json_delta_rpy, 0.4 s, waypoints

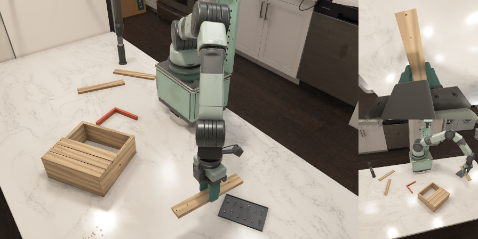R 314 472 143, 0 6 -100, -9 -99 -6, 37. Camera 762 914 913, -48 -62 -62, -79 61 0

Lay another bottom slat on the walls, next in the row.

{"arm": {"position": {"x": 88.7, "y": -115.0, "z": 3.7}, "rotation": {"roll": 1.2, "pitch": -0.3, "yaw": -14.7}, "grip": 0.29}}
